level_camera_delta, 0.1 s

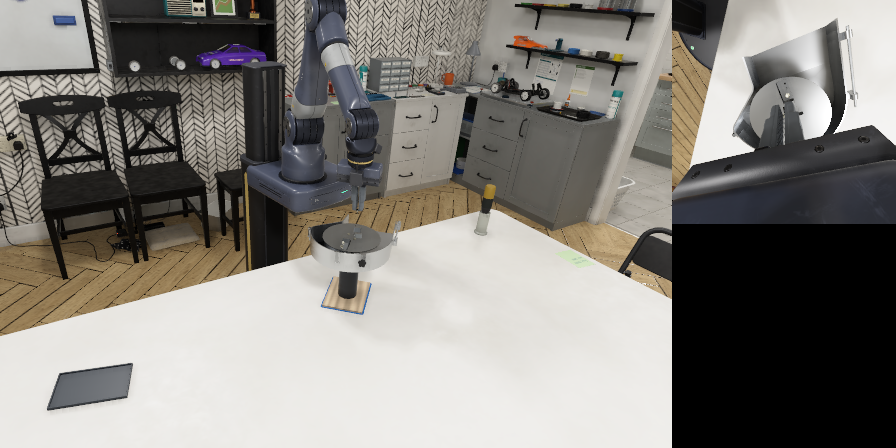R 86 513 1093, 3 100 5, 96 -2 -27, 6. Base. Camera 776, 2 46 89, 100 -5 0

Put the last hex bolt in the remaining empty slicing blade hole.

R509503517476500506494 B500500500
